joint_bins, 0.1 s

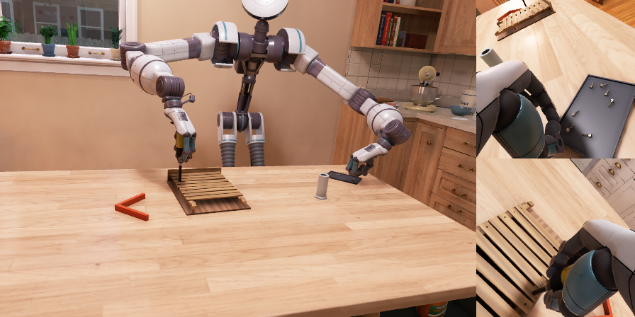R joints 87 69 -77 90 77 -50 2, 742 -497 141, -10 -10 -99, 94 32 -13, 20, tips 22 39 153, 33 78 154, 9 80 154. L joints 72 41 -56 68 100 -79 -70, 731 272 32, -18 -1 -98, -7 100 0, 0, tips 24 -49 133, 28 -64 135, 9 -55 87. Torso joints 489. Base. Camera 2050 -702 539, -91 30 -29, 29 96 8

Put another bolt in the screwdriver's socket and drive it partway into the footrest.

128 128 128 128 128 128 128 10 128 128 128 128 128 128 128 128 128 128 128 128 128 128 128 128 0 128 128 128 128 128 128 128 128 128 128 128 128 128
